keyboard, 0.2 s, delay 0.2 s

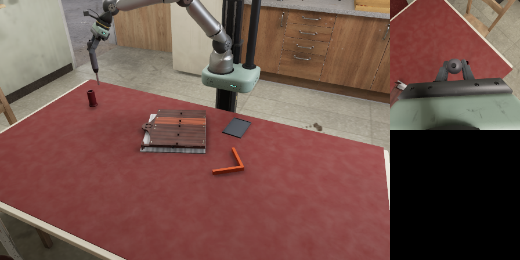R -501 528 1397, -51 81 -28, -48 0 87, 31. Base. Camera 1616, 0 58 81, 100 0 0

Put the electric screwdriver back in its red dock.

> a20 f16 w11 e2 x31
